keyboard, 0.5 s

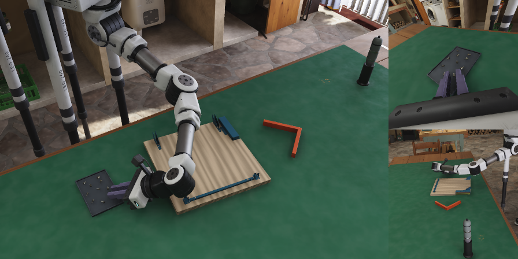R -228 868 694, -86 47 22, 25 0 97, 14. Base. Camera 896, 0 67 74, 100 0 0

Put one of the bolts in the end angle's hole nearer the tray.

> a6 f8 w1 z10
